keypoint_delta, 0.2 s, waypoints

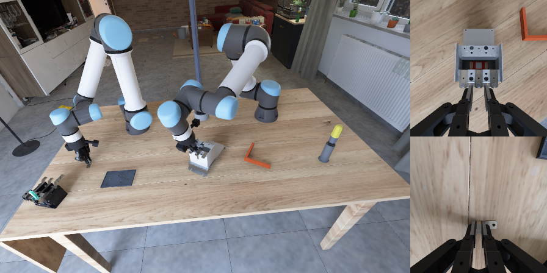R -667 729 713, -1 100 -1, 15 -1 -99, 10. L -84 603 625, 19 92 33, 87 0 -50, 21. Camera 760, -4 65 76, 100 6 0

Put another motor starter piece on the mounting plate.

R500500500501499490498500510 L500500500
